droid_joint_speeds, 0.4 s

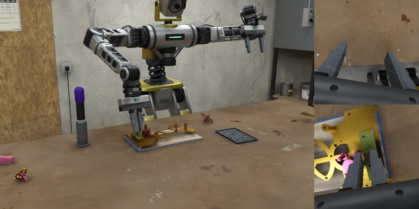R joints 97 59 -122 76 -85 49 20, 542 -425 55, 30 0 -95, -5 -100 -1, 13. L joints 95 77 -67 125 -87 92 34, 398 289 300, 41 -11 -91, -26 -97 0, 62. Torso joints 366. Base. Camera 1587 -911 450, -85 46 -25, 48 88 -1

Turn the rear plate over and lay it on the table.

[0.16, 0.07, 0.05, 0.09, -0.01, 0.19, 0.00, 0.89, 0.00, 0.00, 0.00, 0.00, 0.00, 0.00, 0.00, 0.43, 0.000, 0.000, 0.000, 0.000]
